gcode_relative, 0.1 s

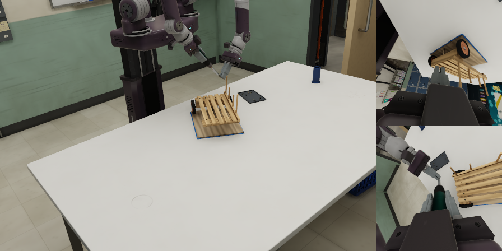R 291 -22 287, 17 62 -77, 61 -67 -42, 31. L 323 99 155, -16 -63 -76, 97 -25 0, 2. Base. Camera 1249 -1344 794, -56 69 -47, 80 60 -8

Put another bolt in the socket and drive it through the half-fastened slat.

T1 G91 G1 X0.0 Y0.0 Z0.0 A0.0 B0.0 C0.0 S21.1
T2 G91 G1 X-0.3 Y-1.1 Z0.1 A0.1 B0.2 C-0.2 S3.8
